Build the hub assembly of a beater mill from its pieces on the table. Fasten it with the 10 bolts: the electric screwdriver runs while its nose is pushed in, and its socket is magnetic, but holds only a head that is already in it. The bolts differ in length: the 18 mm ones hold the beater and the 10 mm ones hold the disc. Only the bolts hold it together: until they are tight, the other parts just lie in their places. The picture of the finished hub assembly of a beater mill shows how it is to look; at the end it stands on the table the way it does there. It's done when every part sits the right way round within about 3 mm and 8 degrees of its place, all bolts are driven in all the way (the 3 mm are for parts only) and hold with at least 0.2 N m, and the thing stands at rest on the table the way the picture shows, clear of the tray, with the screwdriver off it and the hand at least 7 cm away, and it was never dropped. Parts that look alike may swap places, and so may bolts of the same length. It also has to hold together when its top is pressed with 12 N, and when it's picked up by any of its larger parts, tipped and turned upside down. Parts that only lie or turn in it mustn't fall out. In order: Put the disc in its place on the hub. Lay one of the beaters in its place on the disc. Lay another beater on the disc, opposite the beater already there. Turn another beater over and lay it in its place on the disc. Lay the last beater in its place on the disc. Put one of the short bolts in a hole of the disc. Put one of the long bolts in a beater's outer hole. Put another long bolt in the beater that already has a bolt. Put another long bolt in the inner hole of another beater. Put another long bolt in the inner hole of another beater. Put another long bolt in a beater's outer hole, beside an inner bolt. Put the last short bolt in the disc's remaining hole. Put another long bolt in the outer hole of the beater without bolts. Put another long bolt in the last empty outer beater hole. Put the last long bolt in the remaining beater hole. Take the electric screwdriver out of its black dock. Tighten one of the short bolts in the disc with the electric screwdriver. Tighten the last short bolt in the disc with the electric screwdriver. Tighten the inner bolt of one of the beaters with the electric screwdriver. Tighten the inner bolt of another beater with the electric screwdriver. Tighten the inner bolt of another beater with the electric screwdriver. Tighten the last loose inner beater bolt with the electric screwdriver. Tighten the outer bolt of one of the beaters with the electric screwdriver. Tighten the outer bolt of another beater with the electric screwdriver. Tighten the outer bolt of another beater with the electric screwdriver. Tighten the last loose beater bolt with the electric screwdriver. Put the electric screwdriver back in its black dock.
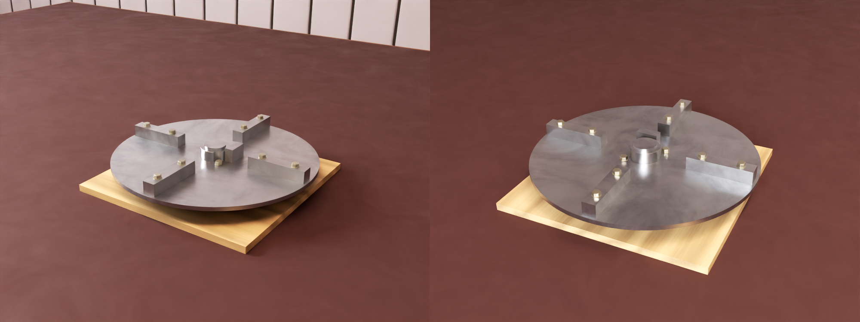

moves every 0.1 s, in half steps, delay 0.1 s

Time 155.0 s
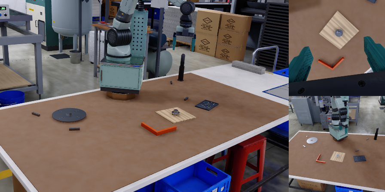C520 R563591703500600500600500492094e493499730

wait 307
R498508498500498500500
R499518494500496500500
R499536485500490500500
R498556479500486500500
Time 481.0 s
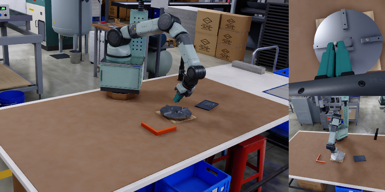C520 R555656672467582546581499559006e540555699

R447546477527504518500
R457550481522504515500
R472542486513502509500
R485530493507500506500
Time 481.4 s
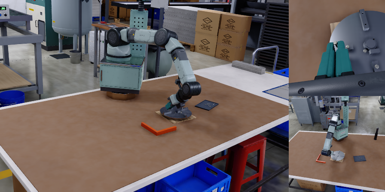C520 R545666667460568561583499556006e536573687

R495516497
hold
R500502500
hold
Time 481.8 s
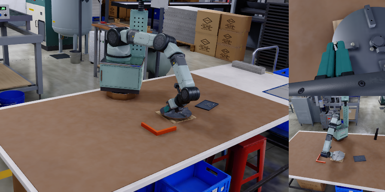C520 R544669666459566562583499556006e535580685

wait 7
R500502500
hold
R500504500
R500504500
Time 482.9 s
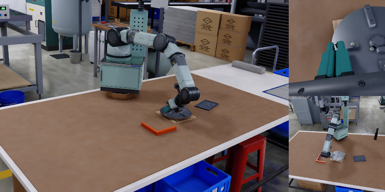C520 R544669666459567562583499556006e535580685

R500504500
R500504500
hold
hold
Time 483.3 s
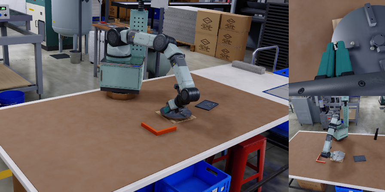C520 R544670666459566562583499556006e535580685

R500502500
hold
hold
R500502500
hold
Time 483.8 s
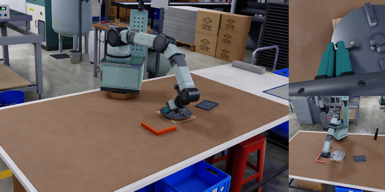C520 R544670666459567562583499556006e535581685

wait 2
R500502500
hold
R500502500
R500506500
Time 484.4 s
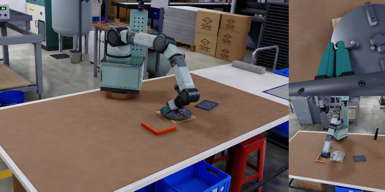C520 R544671666459567562583499556006e535581685

R500508500
R500506500
hold
hold
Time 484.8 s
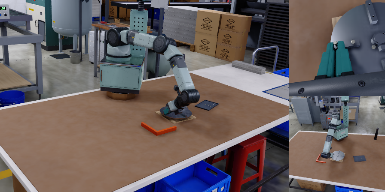C520 R544672666459566562583499556006e535582685

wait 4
R500500500500500500514
R500500500500500500506
hold
hold
hold
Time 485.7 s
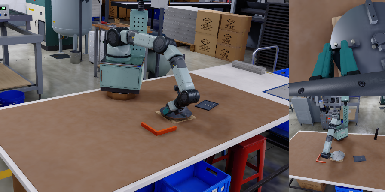C520 R544672666459567562583499556016e535582685

hold
hold
hold
hold
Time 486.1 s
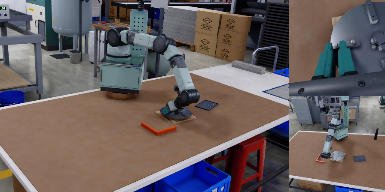C520 R544672666459567562583499556012e535582685

hold
hold
hold
hold
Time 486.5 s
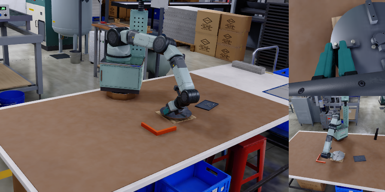C520 R544672666459567562583499556012e535582685

hold
hold
hold
hold
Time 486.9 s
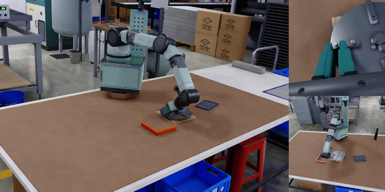C520 R544672666459567562583499556012e535582685

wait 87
R500498502
R500492502
R502484500500502500500
R504474501498504500500
R509464504496508497500
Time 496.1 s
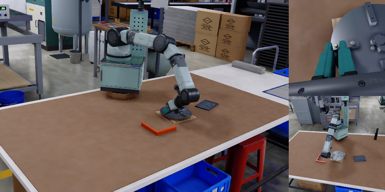C520 R544671667459567562583499555012e535581685

R520460510493514494500e505448513
R530462514491522494500
R537470518487528493500
R543478521483532493500
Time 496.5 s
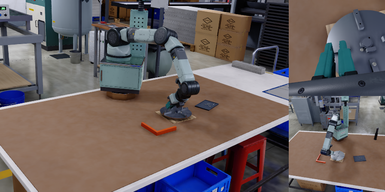C520 R548663669467571563588499547012e535570687

R542488523483534494500
R542494523483534494500
R542496525482534496500
R542496525482534496500
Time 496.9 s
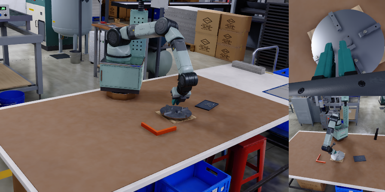C520 R557660673486580559597499524012e536558692

R542496525482534498500
R540498526482532498500
R541498529482532500500
R541498531482534500500e516466550
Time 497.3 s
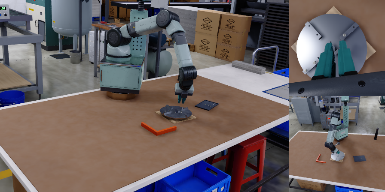C520 R566659679501587549600500499012e537549699

R541498531483534503500
R540498533483534505500
R538496534483532505500
R538496536483532505500
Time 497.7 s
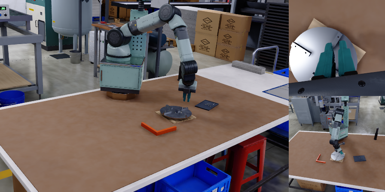C520 R575659686510593536597500474012e541543710

R540498537482534507500
R539498539484534509500
R539496539484532509500
R541496539484534511500
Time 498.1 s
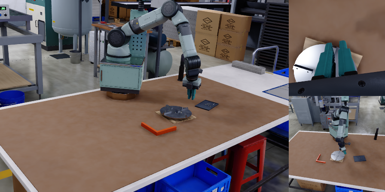C520 R583658694512597521587500451012e544539724

R537498538485534511500
R536500542487532512500
R538500544487532512500
R538504544487534514500
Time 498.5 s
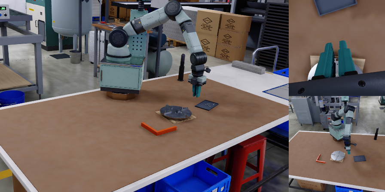C520 R591658702507599508573500431012e549541741

R538510544489534516500
R536520546489534516500
R535530548491534514500
R535538548493532515500e518562530
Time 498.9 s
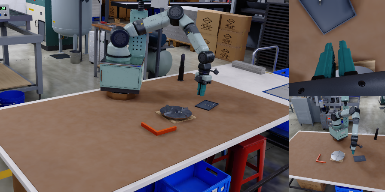C520 R599660712497600498553500415012e554551758

R535544548493532517500e518564510
R530546543493530515500
R522544533496524511500
R518538524498518508500
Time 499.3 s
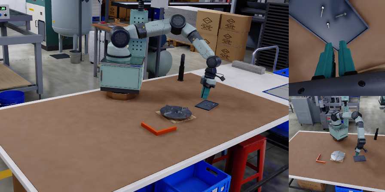C520 R606669722484599494532499405012e558565762

R510526512499510504500
R503514505
R502506502
hold
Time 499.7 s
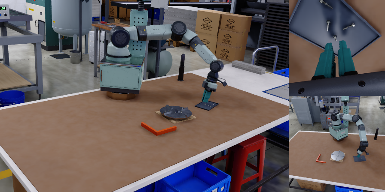C520 R608675725480598495524499403012e559574762

hold
hold
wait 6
R500502500500502502500
R500506500
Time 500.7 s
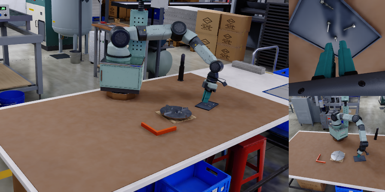C520 R609675725480598495524500403012e559574762

R500510498500502502500
R500510500502504502500
R500510500
R500510500500502500500
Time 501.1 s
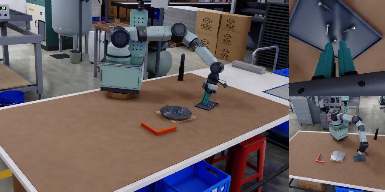C520 R609677725478597496521500402012e560576761

R500510502
R500508502
R500506500
R500506500
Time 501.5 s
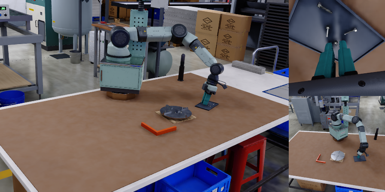C520 R609679725478597495521500402012e560578760

R500504500
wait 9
R500500500500500500488
hold
hold
